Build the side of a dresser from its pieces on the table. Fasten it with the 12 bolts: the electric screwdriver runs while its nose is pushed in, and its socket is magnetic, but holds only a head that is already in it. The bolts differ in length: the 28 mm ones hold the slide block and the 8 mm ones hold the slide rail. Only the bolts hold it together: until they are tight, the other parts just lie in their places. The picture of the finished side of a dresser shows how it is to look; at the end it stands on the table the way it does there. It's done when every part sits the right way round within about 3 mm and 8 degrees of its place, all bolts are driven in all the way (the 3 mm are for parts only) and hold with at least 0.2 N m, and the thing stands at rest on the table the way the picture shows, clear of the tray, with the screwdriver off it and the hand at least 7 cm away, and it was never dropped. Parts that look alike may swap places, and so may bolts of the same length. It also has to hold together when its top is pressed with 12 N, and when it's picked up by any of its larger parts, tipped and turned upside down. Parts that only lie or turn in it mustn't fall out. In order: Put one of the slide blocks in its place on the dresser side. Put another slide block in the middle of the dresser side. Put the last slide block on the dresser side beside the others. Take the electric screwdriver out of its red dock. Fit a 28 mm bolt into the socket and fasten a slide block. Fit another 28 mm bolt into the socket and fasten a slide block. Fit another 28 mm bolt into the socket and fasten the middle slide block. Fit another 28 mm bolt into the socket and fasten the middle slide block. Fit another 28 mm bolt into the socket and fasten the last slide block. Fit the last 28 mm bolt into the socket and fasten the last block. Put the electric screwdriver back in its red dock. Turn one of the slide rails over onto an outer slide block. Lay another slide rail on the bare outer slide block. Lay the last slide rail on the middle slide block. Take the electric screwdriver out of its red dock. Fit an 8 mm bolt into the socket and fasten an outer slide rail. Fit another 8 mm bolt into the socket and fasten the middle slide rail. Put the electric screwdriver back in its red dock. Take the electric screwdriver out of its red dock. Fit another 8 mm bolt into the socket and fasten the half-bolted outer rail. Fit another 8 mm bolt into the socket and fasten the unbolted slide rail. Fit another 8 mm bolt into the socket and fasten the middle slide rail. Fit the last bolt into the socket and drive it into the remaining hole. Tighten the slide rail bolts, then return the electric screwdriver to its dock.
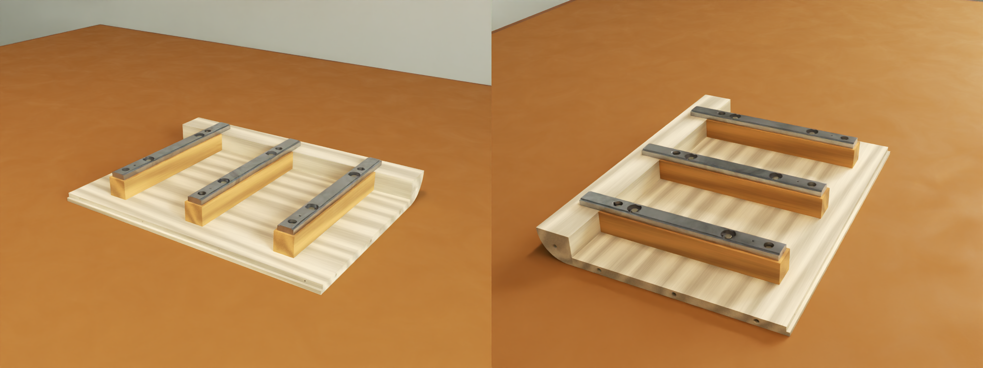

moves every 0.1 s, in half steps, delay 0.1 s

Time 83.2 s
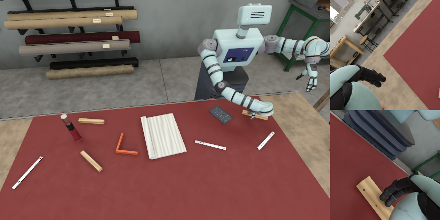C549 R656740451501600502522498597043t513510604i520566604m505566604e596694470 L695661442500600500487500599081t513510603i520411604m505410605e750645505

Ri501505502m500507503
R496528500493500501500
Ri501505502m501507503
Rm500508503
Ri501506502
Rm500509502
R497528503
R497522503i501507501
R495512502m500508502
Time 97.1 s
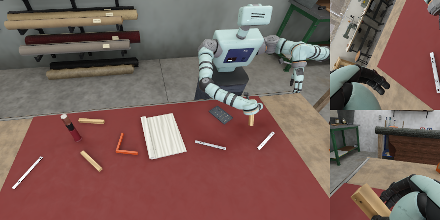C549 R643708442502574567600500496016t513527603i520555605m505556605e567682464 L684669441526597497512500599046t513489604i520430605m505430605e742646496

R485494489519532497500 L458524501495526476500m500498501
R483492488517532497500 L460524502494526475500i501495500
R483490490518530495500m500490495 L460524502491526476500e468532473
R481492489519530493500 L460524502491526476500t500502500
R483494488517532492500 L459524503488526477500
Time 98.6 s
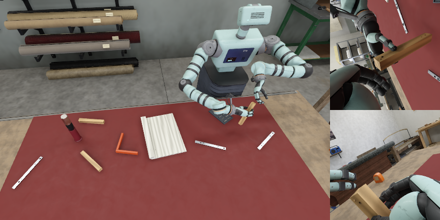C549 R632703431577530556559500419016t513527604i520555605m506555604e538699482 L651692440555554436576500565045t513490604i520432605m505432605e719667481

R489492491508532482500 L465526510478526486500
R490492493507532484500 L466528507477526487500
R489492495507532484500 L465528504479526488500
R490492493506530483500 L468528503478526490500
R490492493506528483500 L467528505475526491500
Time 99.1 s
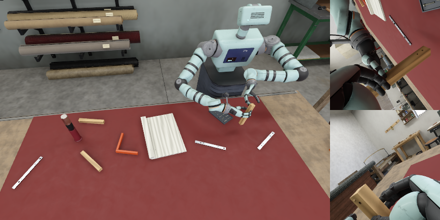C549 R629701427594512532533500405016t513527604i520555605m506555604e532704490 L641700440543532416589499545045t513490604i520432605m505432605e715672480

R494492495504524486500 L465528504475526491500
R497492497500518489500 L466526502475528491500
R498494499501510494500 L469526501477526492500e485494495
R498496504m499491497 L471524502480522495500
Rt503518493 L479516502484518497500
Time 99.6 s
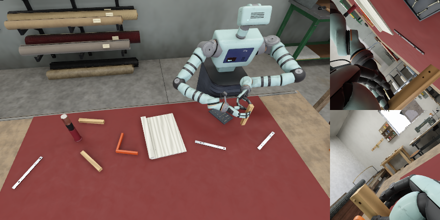C549 R627700424599500514514500401016t513527604i520555605m506555604e529706494 L631707440522508403598499522045t513490604i520432605m505432605e711674479

L489508500490512498500
hold
L501498503
Rt502518493 L501496503499500502500
hold
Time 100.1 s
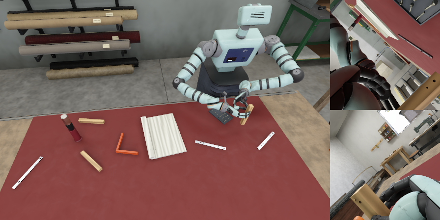C549 R627700425599500514514500401016t513527604i520555605m505555605e529706494 L627710440513500401599499513045t513490604i520432605m505432605e710674479

hold
hold
B500498500
B500493500
B500485501
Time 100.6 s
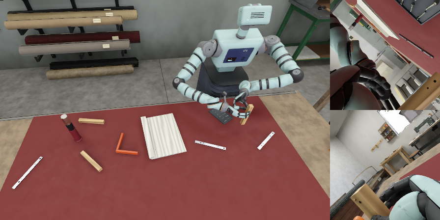C549 R627700425599501514514500401016t513527604i520555605m505555605e529706494 L627710439513500401599500513045t513490604i520432605m505432605e709674479

B500477501
B500469501
B500462501
B500455502
B500449502
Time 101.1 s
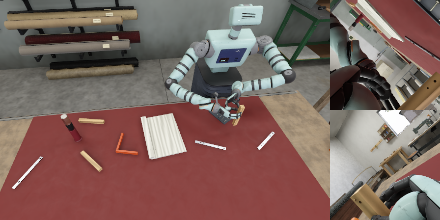C549 R611700422599501514514500401016t513527604i520555605m505555605e515706492 L611710437514500401599500514045t513490604i520432605m505432605e696674477

B500444502
B500440502
B500436502
B500433502
B500431502
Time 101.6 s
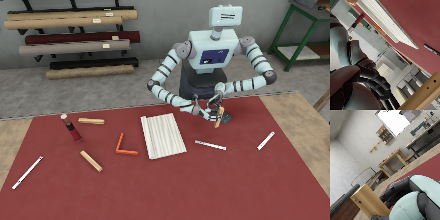C549 R580700418599500515515500401016t513527604i520555605m505555605e485706487 L580710433514500401599500514045t513490604i520432605m505432605e665674474

Rt501518493 B500430502
B500430503
B500430503
Rt502518493 B500432502
B500436502
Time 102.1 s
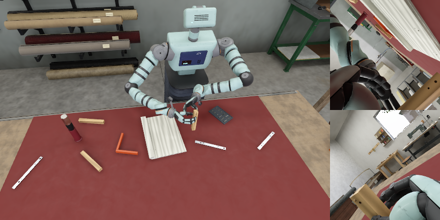C549 R543700412599500516516500401016t513527604i520555605m505555605e447706480 L543710427515500401599500515045t513490604i520432605m505432605e628674469

B500440502
B500444502
B500448502
B500454502
B500461501
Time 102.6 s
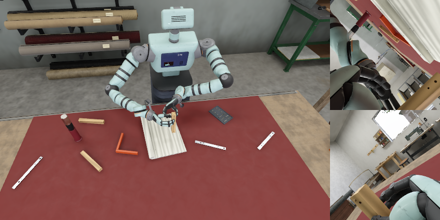C549 R513700407599500517517500401016t513527604i520555605m505555605e416705474 L513710422516500401599500516045t513490604i520432605m505432605e597674464

Ri498491497 B500469501
B500476501
B500484501
B500492500
hold
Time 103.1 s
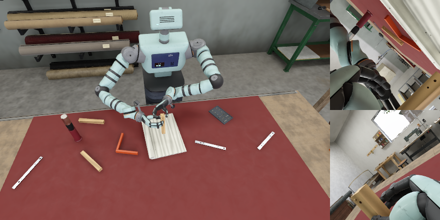C549 R500700405599500517517500401016t513527604i519555605m505555605e400705471 L499710420517500401599499517045t513490604i520432605m505432605e582674462

hold
hold
hold
hold
hold
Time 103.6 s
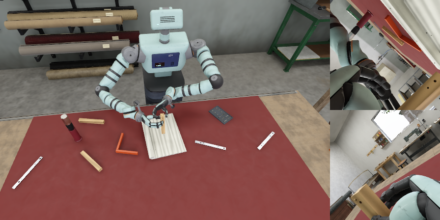C549 R500700405599500517517500401016t513527604i519555605m505555605e400706472 L499710420516500401599500516045t513490604i520432605m505432605e581674462

hold
hold
hold
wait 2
Ri499491498
hold
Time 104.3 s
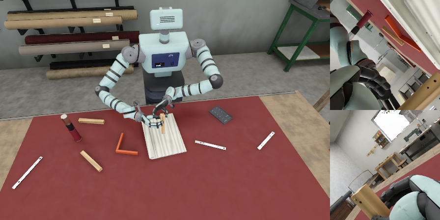C549 R500700405599500517517500401016t513527604i519555605m505555605e400706472 L499710420516500401599500516045t513490604i520432605m505432605e581674462

hold
hold
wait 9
Rt501518493
L503496499
L502496495
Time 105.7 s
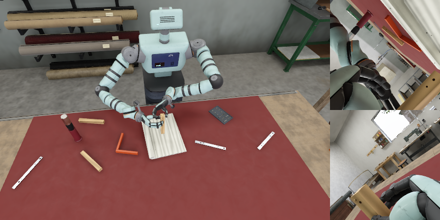C549 R500700405599500517517500401016t513527604i519555605m505555605e400706472 L499710420516500401599500516045t513490604i520432605m505432605e581674462

L504496486
L505496478502498501500
L505496474
L504496471503498499500
L504496471
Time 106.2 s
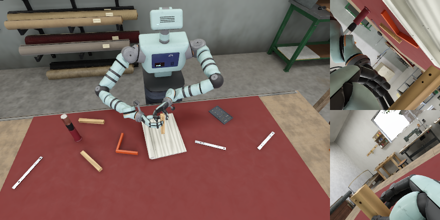C549 R500700405599500517517500401016t512527604i519555605m505555605e400706472 L500710414518501402598500518045t513490604i520432605m505432605e581673462

L504498471502498501500e493486497
L504498477
L504496486
L502496495
hold
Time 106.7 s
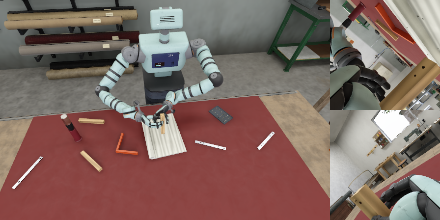C549 R500700405599500517517500401016t512527604i519555605m505555605e400706472 L501710407519502402598499519045t513490604i520432605m505432605e580670461

hold
Lt500496500i500504500m500503500
Lt500491500i500509500m500509500
Lt500496500i500502501m500502500
Lt501489499i499505500m500505499
Lt501480495i499509498m500509497
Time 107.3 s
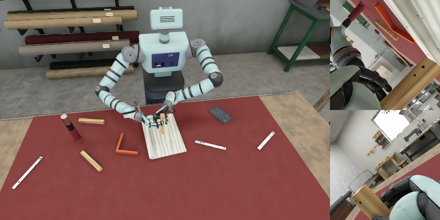C549 R500700405599500517517500401016t512527604i519555605m505555605e400706472 L501710407519502402598499519034t513484605i520437606m505437605e580670461

Lt502476493i499513497m500512496
Lt501481494i499510498m500510497
Li499510498m500508498
hold
Lt501483494m499508498
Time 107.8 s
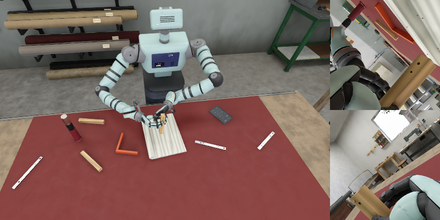C549 R500700405599500517517500401016t512527604i519555605m505555605e400706472 L501710407519502402598499519016t513473603i519444605m506444604e580670461

Lt502481493i499511497m499510497
hold
Lt502480492
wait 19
Rt501512496i500494498m500494498
Rt500503500i500498500m500499500
Rt500499500i500501500m500501500
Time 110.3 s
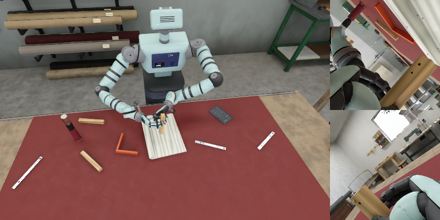C549 R500700405599500517517500401016t512527604i519556605m505555605e400706472 L501710407519502402598499519016t513473603i520444605m505445604e580670461

Rt500499500i500502500m500501500
Rt500499500i500502500m500502500
Rt500498500i500502500m500502500
Rt500491500i500506500m500507500
Rt500487500i500511500m500511500
Rt500488500i500508500m500508500
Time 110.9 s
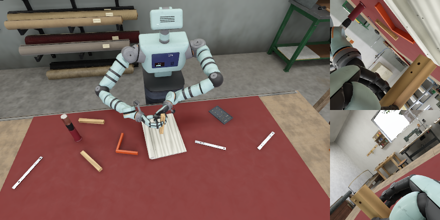C549 R500700405599500517517500401025t512523604i519560606m505560605e400706472 L501710407519502402598499519016t514473603i520444605m505445604e580670461

hold
Rm500501500
Ri501501500
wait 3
Lt503480492
hold
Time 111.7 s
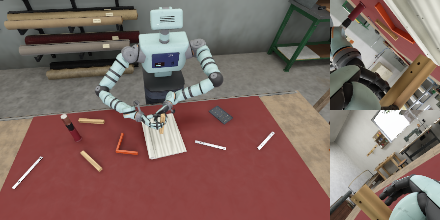C549 R500700405599500517517500401045t512511604i520568606m505568605e400706472 L501710407519502402598499519016t514473603i520444605m505445604e580670461

hold
Lt502480492
hold
R501496503
R491496500
R478496499
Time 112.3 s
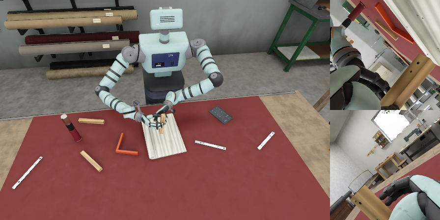C549 R500700405599500517517500401045t512511604i520568606m505568605e400706472 L501710407519502402598499519016t514473603i520444605m505445604e580670461

R463494494
R449494490 Lt501480492
R444496492498500504500 L501496503500498500500
R444498497499498508500 L504496502502496501500
R449498501497496516500 L504494500506492501500
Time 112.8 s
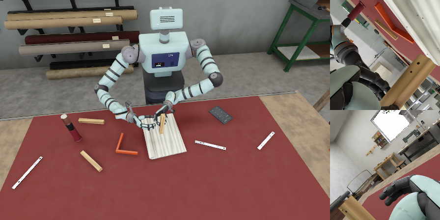C549 R487700403598503517517500401045t512511604i520568606m505568605e397708477 L501710407520503402598499520016t514473603i520444605m505445604e580670461

R456496504496494524500 L503494497512488503500
R463496510493492530500 L502496495517482506500
R466496513491492533500 L506498492521476507500
R467496514491492535500 L504500491525474509500e478504495
R468496516491492535500 L503502493524474511500
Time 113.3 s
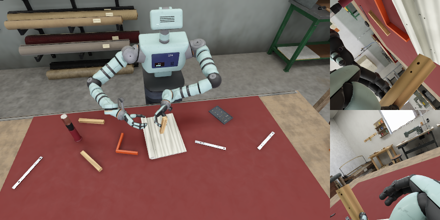C549 R475701405593529522523500403045t512511604i520568606m505568605e387696478 L502710405535518408594499535016t514473603i520444605m505445604e577671461

R467496516491492535500 L501502492521474512500
R464496517491490535500 L501502492523474513500
R462496516491490535500 L502500490522474514500
R465494515489492534500 L504500491519474515500e477506498
R467496514487492534500 L504502491519474515500
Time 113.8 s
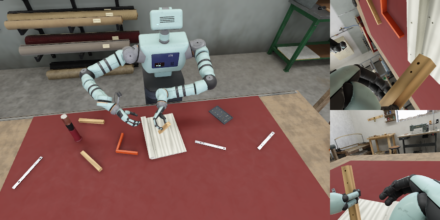C549 R464702409576559525530500405045t512511604i520568606m505568605e380680480 L503712403552542426582500557016t514473603i520444605m505445604e571675460

R467498516489492534500 L504502491519474517500
R467496516489492534500 L504502491518474519500
R467494516487490534500 L505500489516476518500
R467496516485490533500 L505502489516476518500
R467498516485492533500 L505502489515474520500
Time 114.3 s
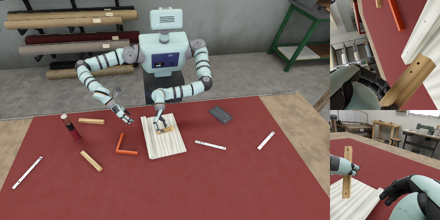C549 R454703412552583521538500407045t512511604i520568606m505568605e377667483 L504715400559562449566500575016t514473603i520444605m505445604e565677460

R465498515487492534500 L508502488514474522500
R464498512485492533500 L509502489512474521500
R466498511486492531500 L509500491512474523500
R468500512486492531500 L507500490509474524500e487498501
R469498515483492532500 L505502489509476524500
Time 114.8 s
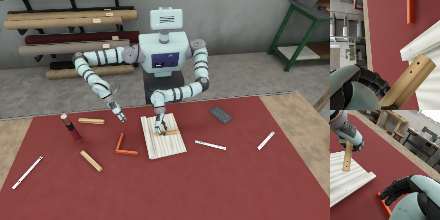C549 R443704415522597512544500410045t512511604i520568606m505568605e375657487 L505717397554580473544500590016t514473603i520444605m505445604e561679460

R471498515484492530500 L508504488509476524500
R476498513487494523500 L509506489506474525500
R484498510491496516500 L509508491505474524500
R492498507496498509500 L510514492505474524500
R496498505498500504500 L511518490504474526500
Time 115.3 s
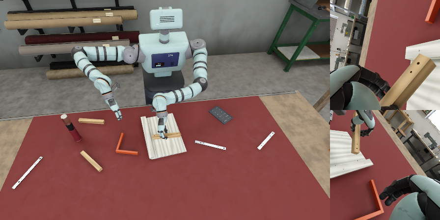C549 R436704417501600500549500413045t512511604i520568606m505568605e375649492 L506720393538592491521501598016t514473603i520444605m505445604e558680461

R499498502499500502500 L510520492502476525500
R501498503 L512518492499476526500
L512520492499474526500
L513520491499474526500
L510520492497476525500
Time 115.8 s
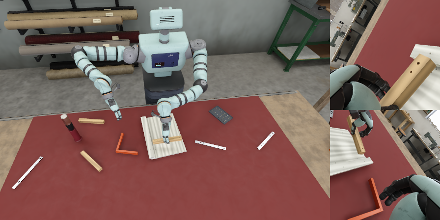C549 R435705417499600500549500413045t512511604i520568606m505568605e375649492 L508726390516599500496501600016t514473603i520444605m505445604e560684462

L508516493495478522500m500510496
L505512498495484515500
L504508502498490510500
L502502501499494506500
L501498503
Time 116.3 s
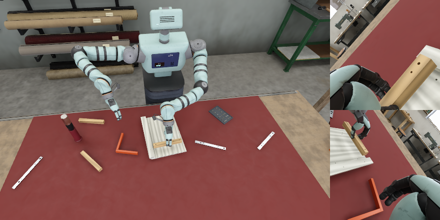C549 R435705417499600500549500413045t512511604i520568606m505568605e375649492 L509731388500600499480501598016t514473603i520444605m506445604e561688463

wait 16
Lt502480492
hold
hold
hold
L501498503
L501504503
L501510503499500497500
L501516503
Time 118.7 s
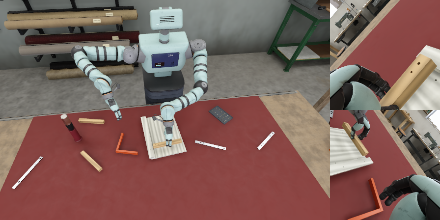C549 R435705417499600500549500413045t512511604i520568606m505568605e375649492 L509732388500600499480501598016t514473603i520444605m506445604e561689463

L503522503500500496500
L500524504
L498518504499500497500
L500512504
L502508505
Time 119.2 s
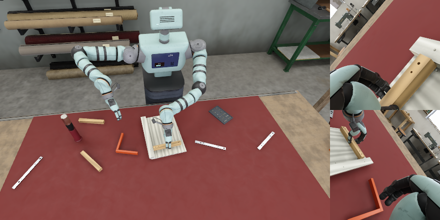C549 R435705417499600500549500413045t512511604i520568606m505568605e375649492 L509738388503600499480502598016t514473603i520444605m506445604e559691464

L502502505500498500500
Le497492497
L501496503500500500500
hold
hold
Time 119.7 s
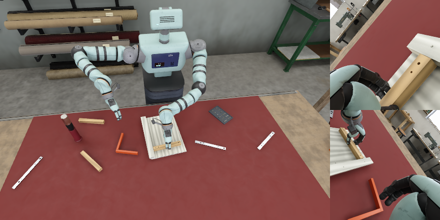C549 R435705417499600500549500413045t512511604i520568606m505568605e375649492 L509740389503600499479502598016t514473603i520444605m506445604e558690464

Lm499510496
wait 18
L503498503
L500500504
L500500504
L499500502500502500500
